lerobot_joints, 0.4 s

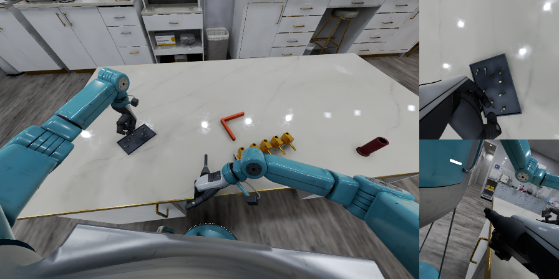R joints 52 30 -79 114 78 -50 -16, 260 41 24, -36 18 -92, 1 98 19, 0, tips 66 95 79, 21 37 75, 4 36 73. L joints 61 40 -44 68 48 -111 7, 477 401 55, -77 20 -61, -63 -7 77, 4, tips 18 -33 106, 18 -61 108, 6 -43 74. Torso joints 249. Base. Camera 164 7 532, 57 6 -82, 10 -100 0
{"right_j1.pos": 51.6, "right_j2.pos": 29.8, "right_j3.pos": -79.2, "right_j4.pos": 114.3, "right_j5.pos": 78.3, "right_j6.pos": -50.0, "right_j7.pos": -15.9, "right_grip.pos": 0, "right_thumb_x.pos": 66.4, "right_thumb_y.pos": 94.8, "right_thumb_z.pos": 79.2, "right_index_x.pos": 21.0, "right_index_y.pos": 37.3, "right_index_z.pos": 74.8, "right_middle_x.pos": 4.4, "right_middle_y.pos": 35.8, "right_middle_z.pos": 73.1, "left_j1.pos": 61.2, "left_j2.pos": 39.7, "left_j3.pos": -43.6, "left_j4.pos": 68.1, "left_j5.pos": 47.9, "left_j6.pos": -111.0, "left_j7.pos": 7.2, "left_grip.pos": 5, "left_thumb_x.pos": 17.8, "left_thumb_y.pos": -32.7, "left_thumb_z.pos": 106.1, "left_index_x.pos": 18.4, "left_index_y.pos": -61.0, "left_index_z.pos": 107.8, "left_middle_x.pos": 6.2, "left_middle_y.pos": -43.1, "left_middle_z.pos": 74.0, "t1.pos": 249.0, "forward.pos": 0.0, "left.pos": 0.0, "turn_left.pos": 0.0}

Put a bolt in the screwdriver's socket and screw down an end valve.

{"right_j1.pos": 51.7, "right_j2.pos": 29.8, "right_j3.pos": -79.2, "right_j4.pos": 114.5, "right_j5.pos": 77.9, "right_j6.pos": -50.0, "right_j7.pos": -15.7, "right_grip.pos": 0, "right_thumb_x.pos": 64.1, "right_thumb_y.pos": 95.9, "right_thumb_z.pos": 79.5, "right_index_x.pos": 21.6, "right_index_y.pos": 38.9, "right_index_z.pos": 65.3, "right_middle_x.pos": 4.9, "right_middle_y.pos": 38.1, "right_middle_z.pos": 64.1, "left_j1.pos": 58.3, "left_j2.pos": 44.0, "left_j3.pos": -45.0, "left_j4.pos": 78.1, "left_j5.pos": 43.6, "left_j6.pos": -111.4, "left_j7.pos": 34.9, "left_grip.pos": 5, "left_thumb_x.pos": 17.8, "left_thumb_y.pos": -32.5, "left_thumb_z.pos": 106.2, "left_index_x.pos": 18.3, "left_index_y.pos": -61.2, "left_index_z.pos": 107.9, "left_middle_x.pos": 6.2, "left_middle_y.pos": -43.1, "left_middle_z.pos": 73.7, "t1.pos": 249.5, "forward.pos": 0.0, "left.pos": -0.3, "turn_left.pos": 0.0}
